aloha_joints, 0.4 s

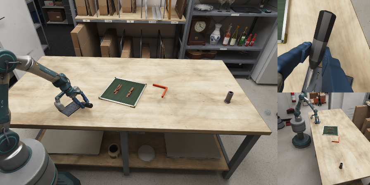R joints 24 20 123 -45 35 -43, 425 -289 48, -2 -45 -89, -83 50 -23, 33. Torso joints 11. Base. Camera -473 -708 926, 77 2 -63, 3 -100 1
[0.422, 0.348, 2.141, -0.788, 0.617, -0.751, 0.36, 0.011, 0.000, 0.000, 0.000]

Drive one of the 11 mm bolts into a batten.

[0.414, 0.358, 2.133, -0.806, 0.607, -0.767, 0.01, 0.011, 0.000, 0.000, 0.000]
